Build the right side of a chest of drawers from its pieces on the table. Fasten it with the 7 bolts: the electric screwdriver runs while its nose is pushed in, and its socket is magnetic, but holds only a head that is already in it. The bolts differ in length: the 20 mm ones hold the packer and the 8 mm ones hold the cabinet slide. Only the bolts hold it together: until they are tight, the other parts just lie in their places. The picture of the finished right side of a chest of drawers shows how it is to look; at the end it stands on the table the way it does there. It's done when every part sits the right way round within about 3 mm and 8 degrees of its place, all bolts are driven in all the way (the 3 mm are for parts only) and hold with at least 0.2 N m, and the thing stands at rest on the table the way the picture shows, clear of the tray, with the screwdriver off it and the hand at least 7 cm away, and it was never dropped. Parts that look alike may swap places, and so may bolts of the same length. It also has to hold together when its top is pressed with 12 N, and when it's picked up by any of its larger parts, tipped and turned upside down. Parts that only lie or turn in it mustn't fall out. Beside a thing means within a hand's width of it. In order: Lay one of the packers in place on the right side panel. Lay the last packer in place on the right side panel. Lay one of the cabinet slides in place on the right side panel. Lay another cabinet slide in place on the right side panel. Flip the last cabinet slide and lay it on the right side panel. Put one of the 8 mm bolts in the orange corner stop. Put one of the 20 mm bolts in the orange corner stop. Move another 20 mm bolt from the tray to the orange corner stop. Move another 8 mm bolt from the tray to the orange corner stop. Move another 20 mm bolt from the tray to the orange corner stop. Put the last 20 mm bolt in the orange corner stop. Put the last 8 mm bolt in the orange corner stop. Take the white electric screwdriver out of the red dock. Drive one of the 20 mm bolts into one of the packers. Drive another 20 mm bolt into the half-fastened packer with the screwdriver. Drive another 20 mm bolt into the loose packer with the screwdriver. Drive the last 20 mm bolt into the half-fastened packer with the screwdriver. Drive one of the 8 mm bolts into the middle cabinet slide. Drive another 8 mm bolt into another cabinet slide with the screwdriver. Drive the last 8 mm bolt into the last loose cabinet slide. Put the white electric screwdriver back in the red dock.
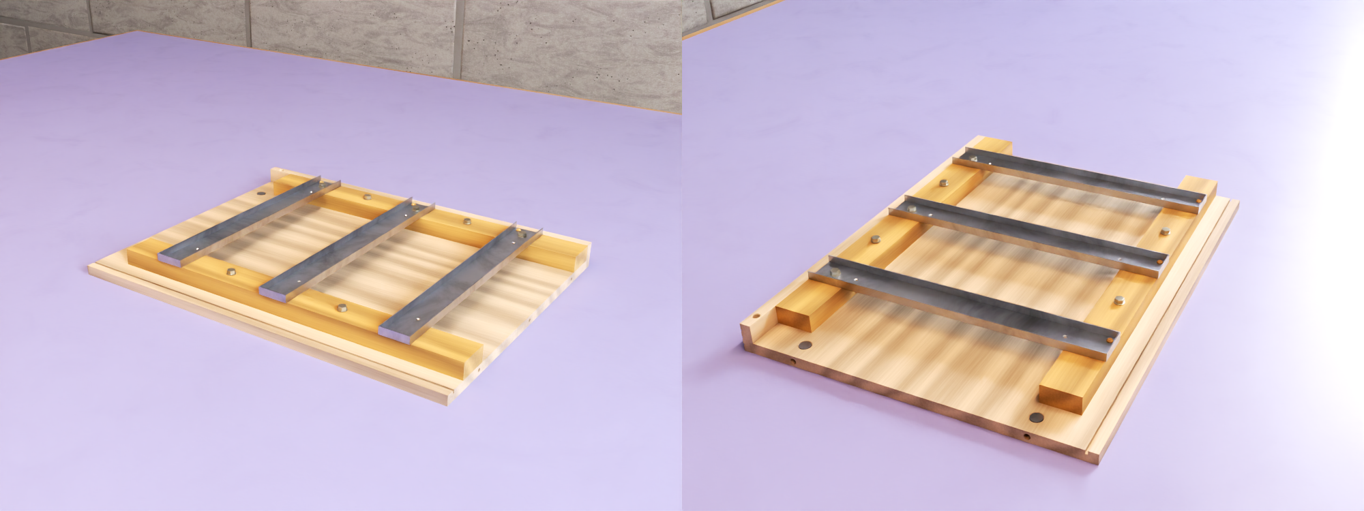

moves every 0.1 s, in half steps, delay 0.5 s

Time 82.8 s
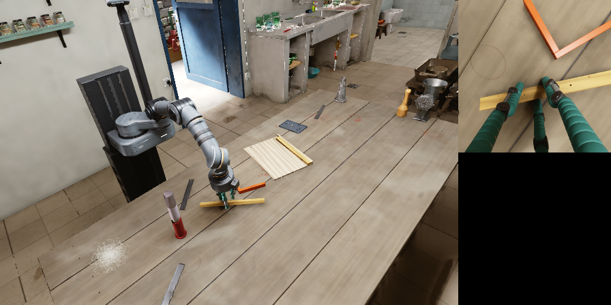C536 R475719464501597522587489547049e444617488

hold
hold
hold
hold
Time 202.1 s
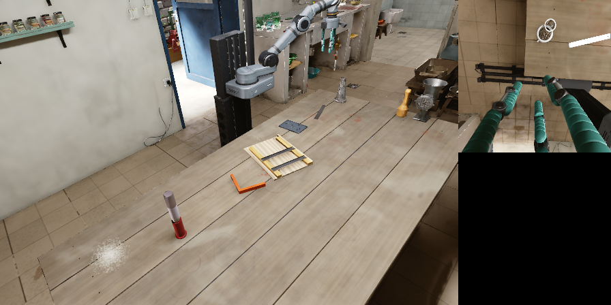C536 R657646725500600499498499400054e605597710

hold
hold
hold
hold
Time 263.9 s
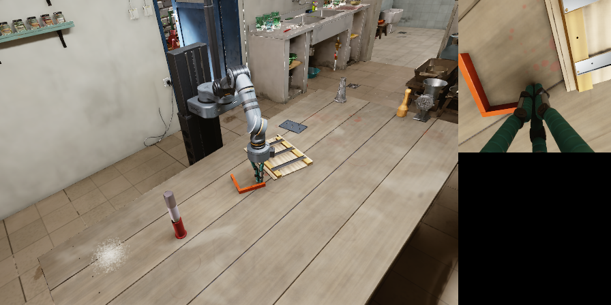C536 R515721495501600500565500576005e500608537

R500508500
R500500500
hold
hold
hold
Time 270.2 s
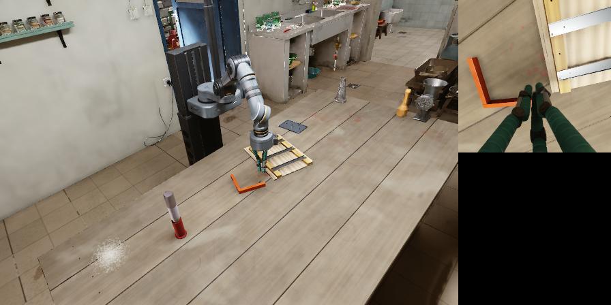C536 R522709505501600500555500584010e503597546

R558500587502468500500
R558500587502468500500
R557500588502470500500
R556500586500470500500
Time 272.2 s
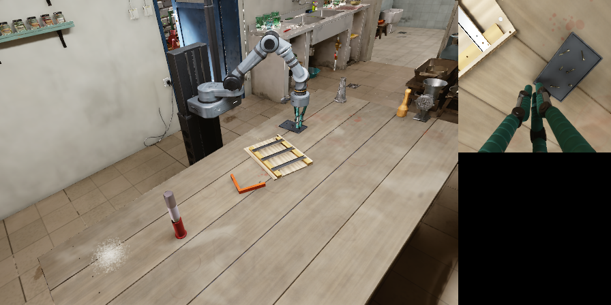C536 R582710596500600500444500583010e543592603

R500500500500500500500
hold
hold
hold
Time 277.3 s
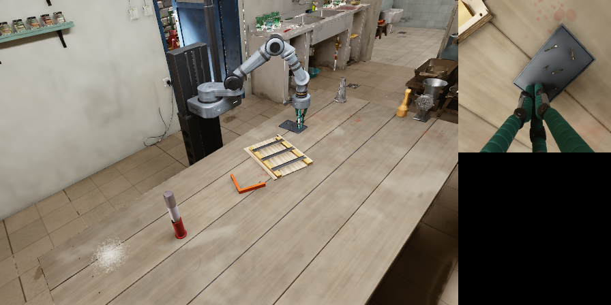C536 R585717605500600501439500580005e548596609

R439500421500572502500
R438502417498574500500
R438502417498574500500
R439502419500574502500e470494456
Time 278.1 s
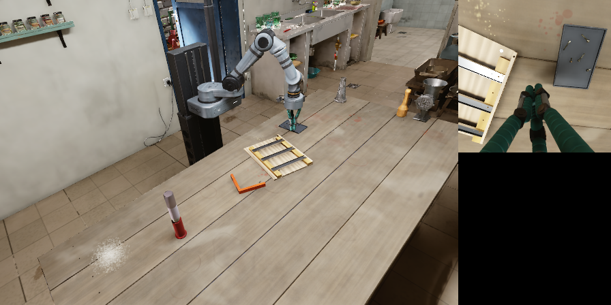C536 R567709581501600500510500600005e533587594

R437500418498574502500
R437500420498574502500
R438500417498574500500
R437500418500574500500
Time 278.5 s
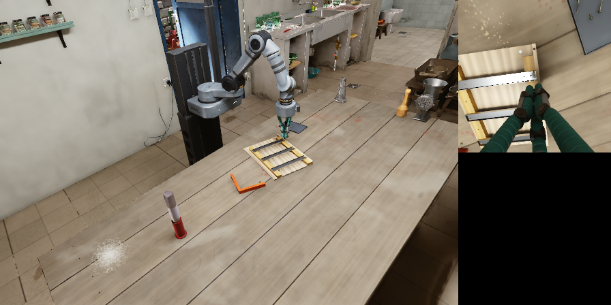C536 R555709566500600501556499583005e528587586

R437500418500574500500
R437500418498574500500
R438498417498572500500
R438500417498574500500
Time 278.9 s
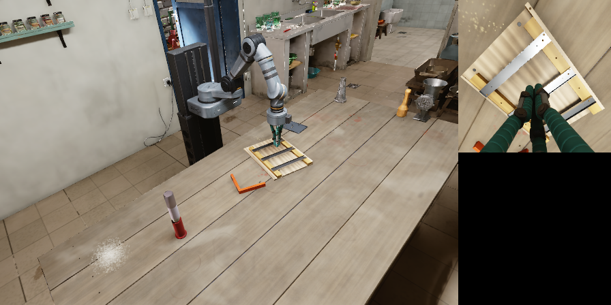C536 R541709548500600500592500540005e520587574

R438500417498574500500
R439502419498572500500
R440502423498572500500
R448508432498564500500
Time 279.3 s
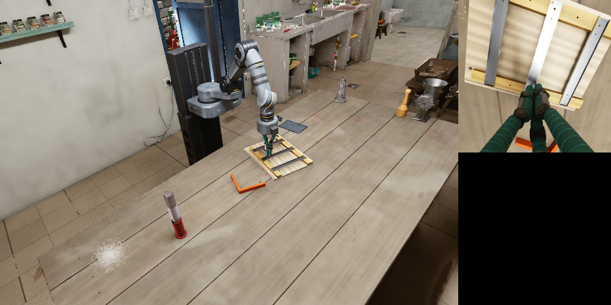C536 R526709528500600500597500477005e508591560

R457516444498550500500
R473528463498532500500
R485534481498516500500
R497534495498506500500
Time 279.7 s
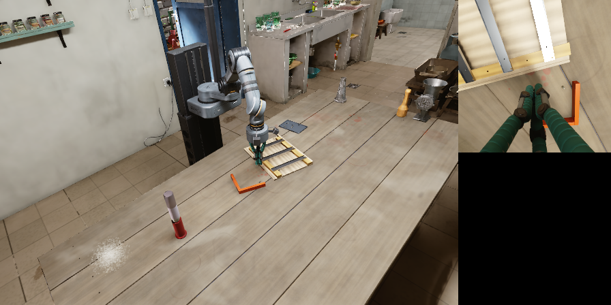C536 R514709512500600500575500434005e502594552

R500532500
R500526502
R500520500
R500514500
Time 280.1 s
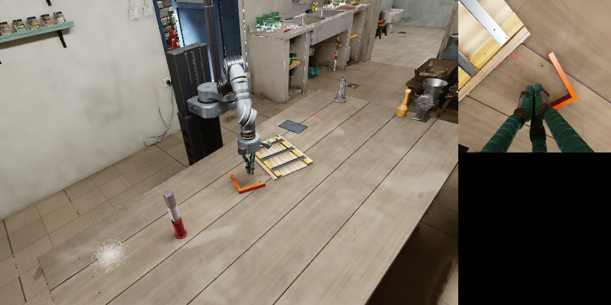C536 R504714499500600500543500410005e496602543

R500510500
hold
R500502500500500500514
R500500500500500500504
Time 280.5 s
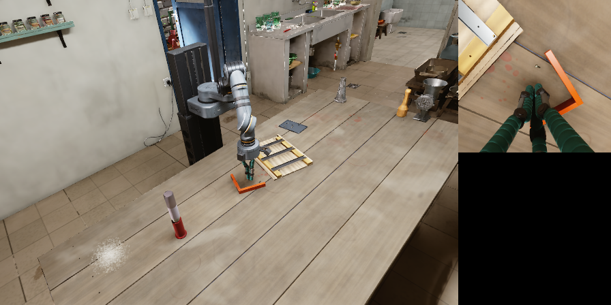C536 R504720499500600500542500409005e496605541

hold
hold
hold
hold
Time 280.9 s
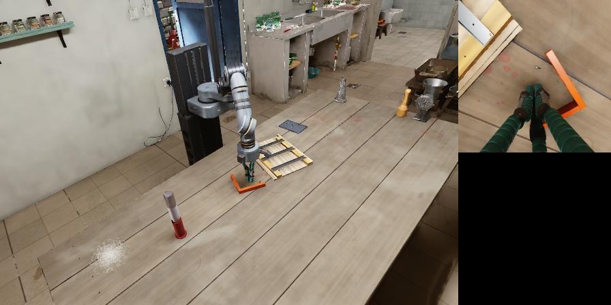C536 R504722499500600499542500409005e496606540

hold
hold
hold
hold
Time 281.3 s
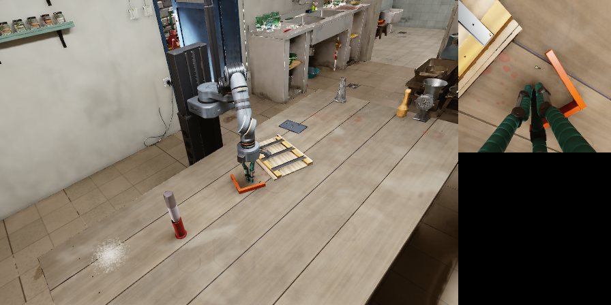C536 R504722499500600499542500409010e496606540

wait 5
R500498500
R500490500
R500482500
R500472500
R503464503
R509458512
R516460527
R529470549502504500500
R540484571
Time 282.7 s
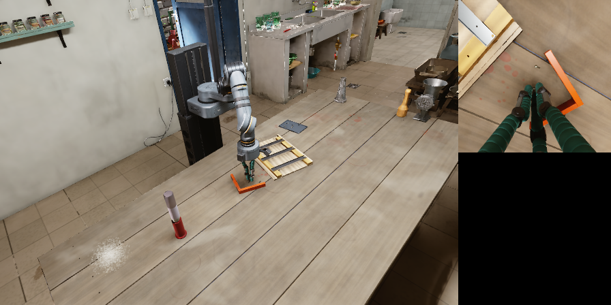C536 R504719499500600499542499409010e496605541

R550494585500504502500
R553500589500506502500
R555502590502506500500
R555502592502506500500
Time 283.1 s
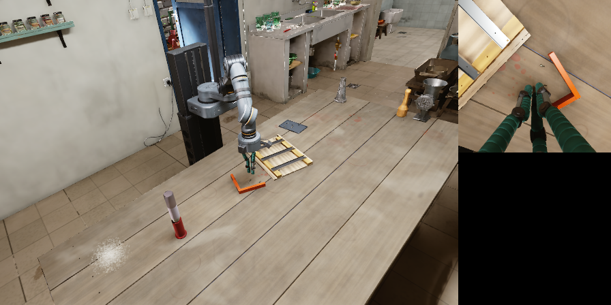C536 R507710505500600499541499409010e498597548

R555500592
R555500592500504502500
R554502593500506500500
R554502593502506500500
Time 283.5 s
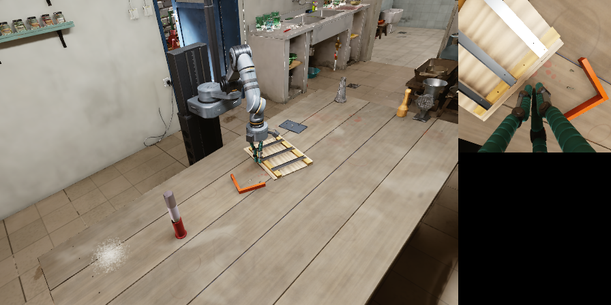C536 R519709524500600499537499407010e506591561

R553502591502504500500
R555502590502504500500
R555502590502506500500
R555500588
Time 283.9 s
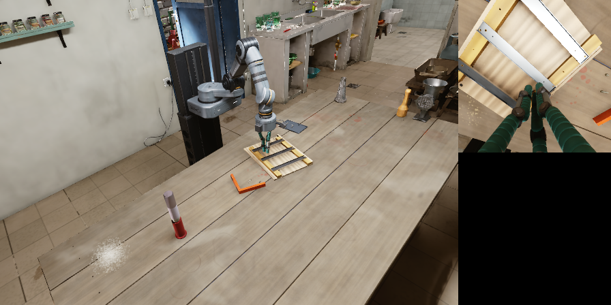C536 R531710544500600499534499406010e515588575

R555500588500504500500
R555500590500506500500
R555500592502506500500
R555500592502504500500
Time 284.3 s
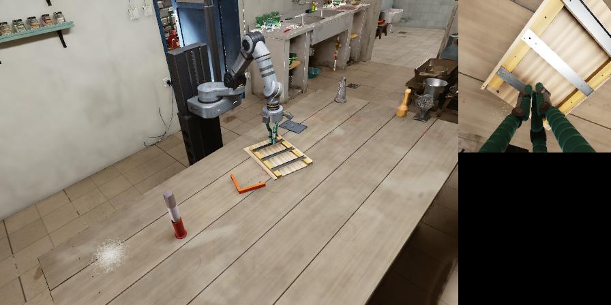C536 R543710564500600500530500405010e523586589

R555502592500504500500
R554502593500504500500
R555500590502506500500
R554500586
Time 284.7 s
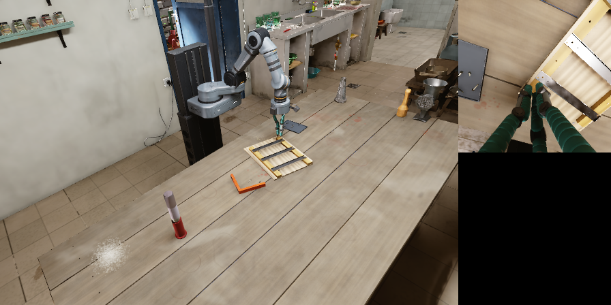C536 R555710584500600500526500403010e530586603

R545500574500504498500
R534500558500504498500
R520500534
R509502514
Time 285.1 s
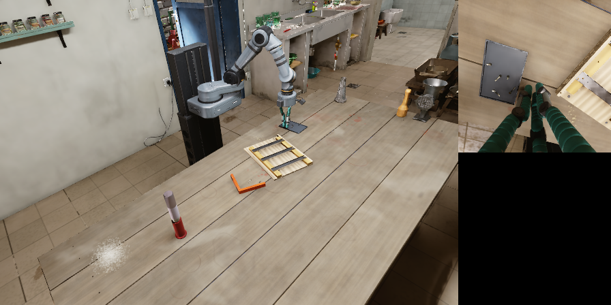C536 R567710604500600500522500403010e536588617

hold
hold
R500498500
hold
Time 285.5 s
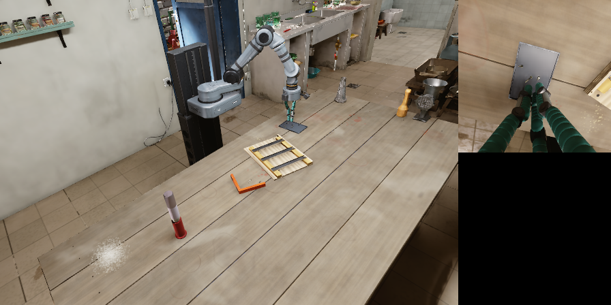C536 R575710616500600499520499402010e540590626

hold
hold
hold
hold
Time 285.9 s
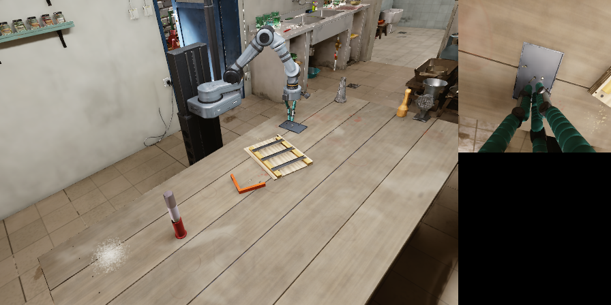C536 R575710617500600500520500402010e540590627

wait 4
R500502500500498500500
R502504498500494500500
R507512496500486500500
R513522493500474500500
R512528491500474500500
R509528494500482500500
R503526497500490500500
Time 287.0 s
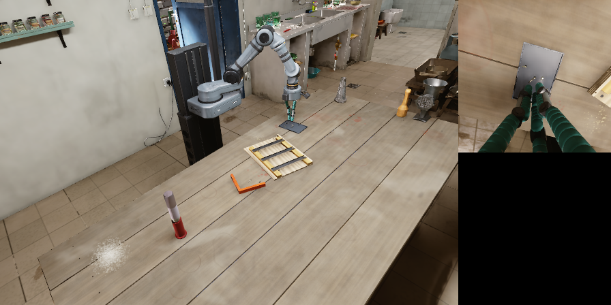C536 R575711617500600500521500402010e540590626

R502524500
R500520500
R500516500
R500510500
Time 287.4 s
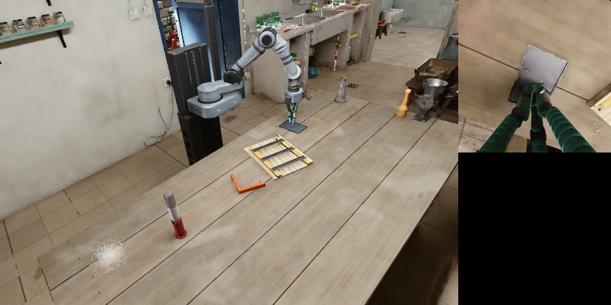C536 R577716615500600500537500407010e545594624

R500506500
hold
hold
R500502500500500500490
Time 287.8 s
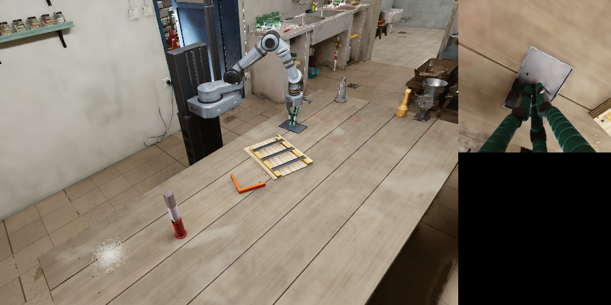C536 R578720615500600500540500408010e547597624

hold
hold
R500500500
hold
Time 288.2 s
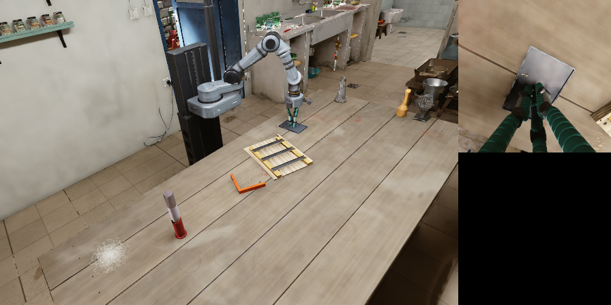C536 R578721615500600500539500408010e547598623

hold
hold
hold
hold
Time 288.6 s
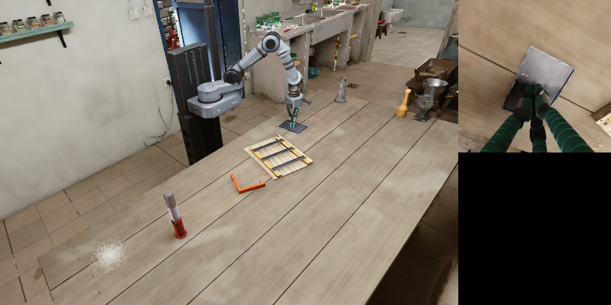C536 R578722615500600500540500408005e547598623

hold
hold
hold
hold
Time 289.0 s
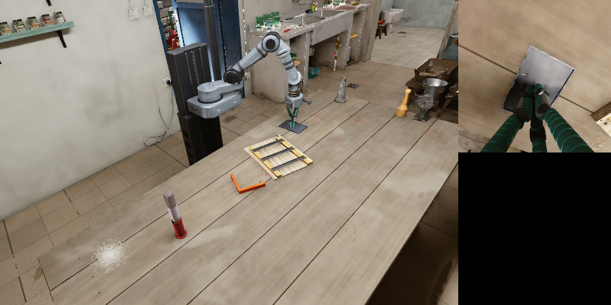C536 R578722615500600500540500408005e547598623

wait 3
R500496500
R500488500
R500478500
R500466498
R495458495500498500500
R489456486500492500500
R477462470500482502500
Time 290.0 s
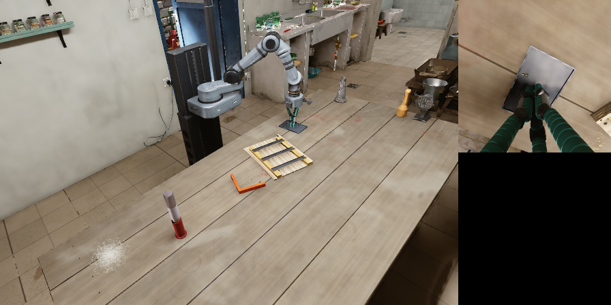C536 R578721615500600500539500408004e547597624

R464476449500468502500
R452488431500458502500
R443496419500450500500
R440500413500448500500
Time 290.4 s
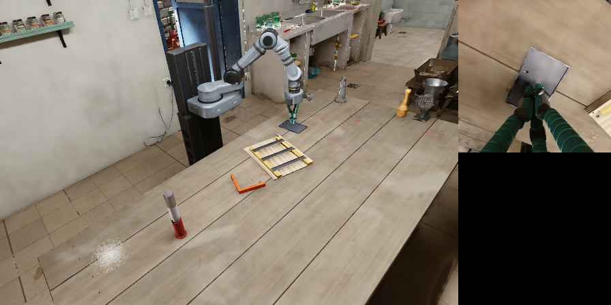C536 R577713614501600500541499409004e541591624

R440502413500448502500
R442502413500446502500
R442502415500446502500
R440502415498446500500
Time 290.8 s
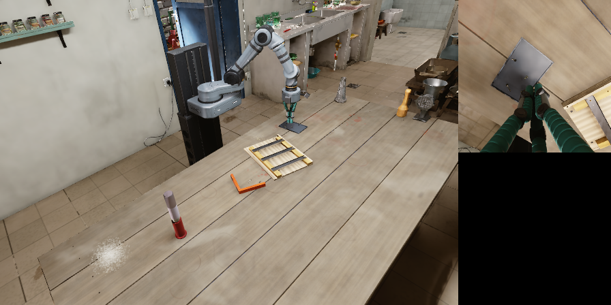C536 R568708602500600500563500422004e535586614

R438502415498446500500
R440500415500446500500
R440500413500448502500
R438502414498448502500
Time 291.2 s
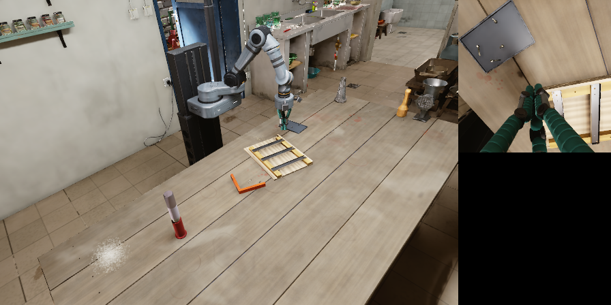C536 R555709583500600501588500453004e528585599

R438502415498446500500
R440500415500446500500
R440500415500448500500
R440500415500448500500
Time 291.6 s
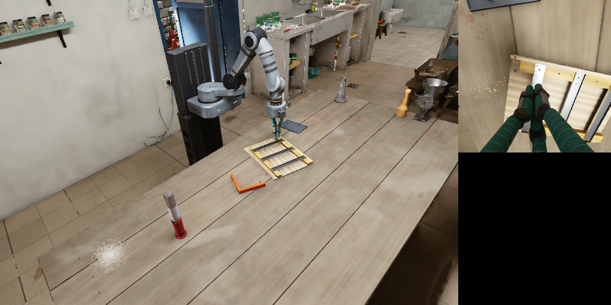C536 R542709565500600500600500492004e520584584

R442500415498446500500
R442500413498446500500
R442500413500446500500
R440500413500446500500
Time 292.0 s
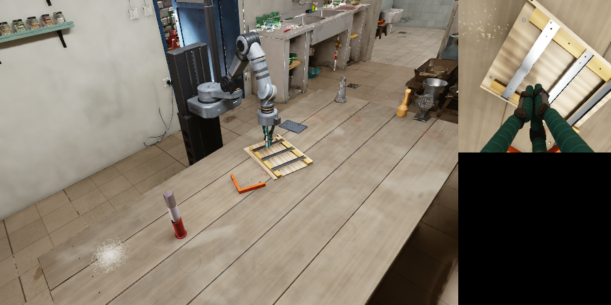C536 R528709546500600500595500531004e511585570

R440500415498448498500
R443502419498450498500
R449508427498454500500
R458518442498464500500
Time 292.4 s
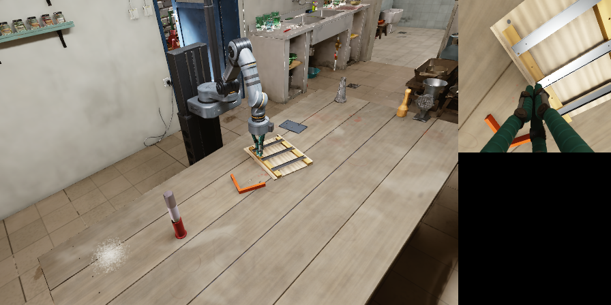C536 R515709527500600500575500566004e500587556

R476530464498476500500
R490536482498488500500
R499536494
R500530500
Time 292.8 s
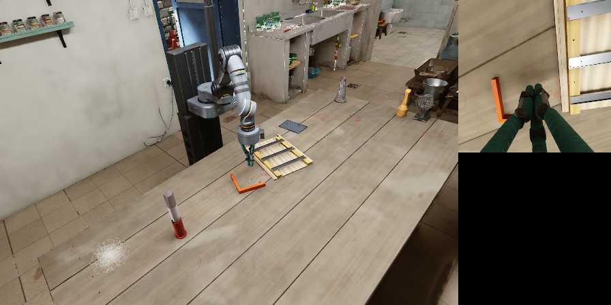C536 R502709509500600500544500590004e490592545

R500524500500500500500
R500518500
R500514500
R498510500
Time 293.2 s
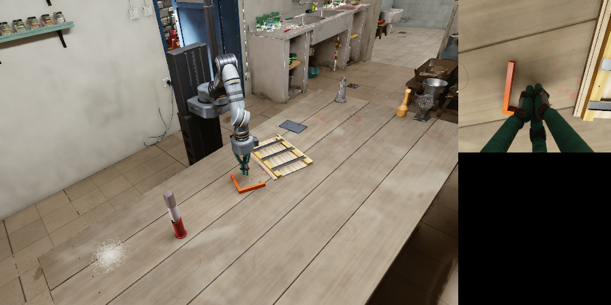C536 R498716502500600500530500595004e488598539

hold
R500502500500500500514
R500500500500500500504
hold
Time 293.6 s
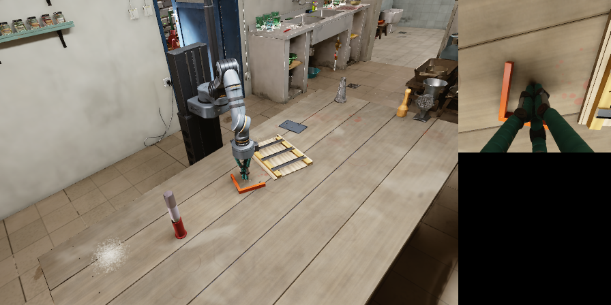C536 R498721502500600500530501595004e489600537

hold
hold
hold
hold
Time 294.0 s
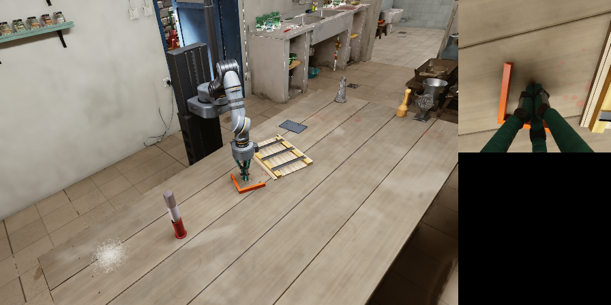C536 R497722502500600499530501595011e489601536

hold
hold
hold
hold
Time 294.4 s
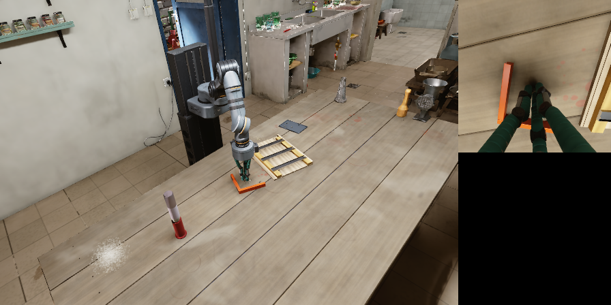C536 R497722502500600499530501595010e489601536

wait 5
R500498500
R500490500
R500484500
R500474502
R503466503
R507458511502504500500
R513458522502512500500
R528470541500522500500
R542482560500534500500
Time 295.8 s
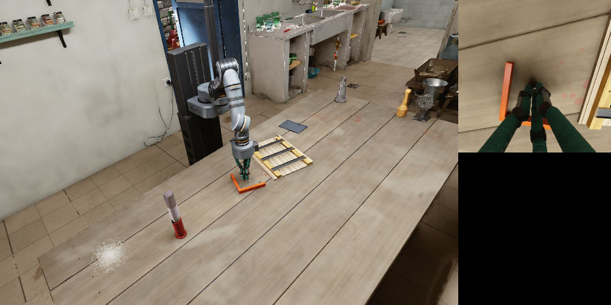C536 R497719502500600499530501595010e488598538

R553492574500542500500
R557498580500544502500e553484554
R558500583502546502500
R558500585502548500500
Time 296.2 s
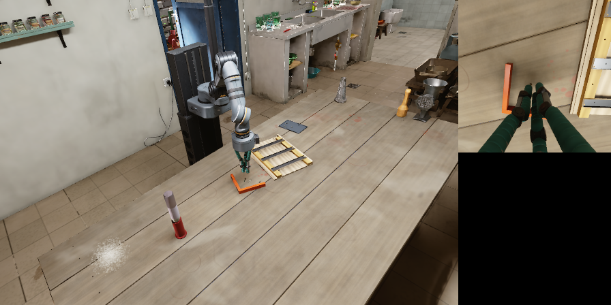C536 R501710507500600499539500592010e490592545

R556502586500548500500
R556504586500546500500
R558502585502546500500
R558502585502548500500
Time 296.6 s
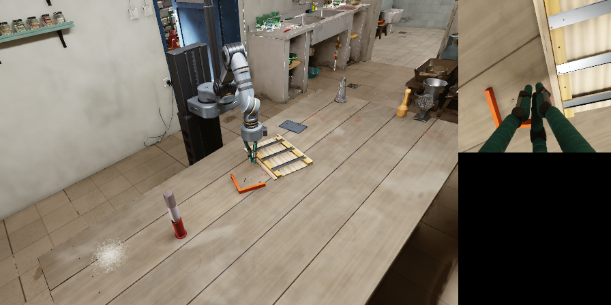C536 R513709524500600499566500575010e500588556

R558500585502548500500
R558498587500548500500
R558498585500548500500
R558500585502546500500
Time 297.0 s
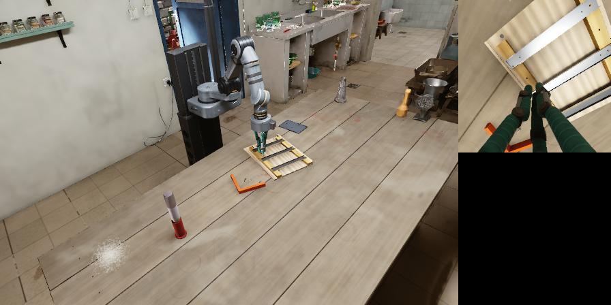C536 R525710543500600499588500547010e510585569

R560502585502546500500
R560502585500548500500
R558502585500548500500
R558500585500546500500
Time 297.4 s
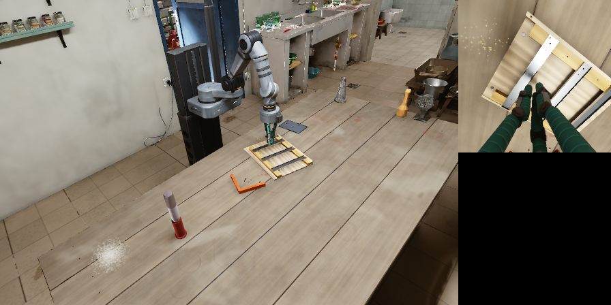C536 R538710562500600499599500513010e520584583

R558500585502546498500
R556502586502548498500
R556502584500548500500
R555502580500544500500
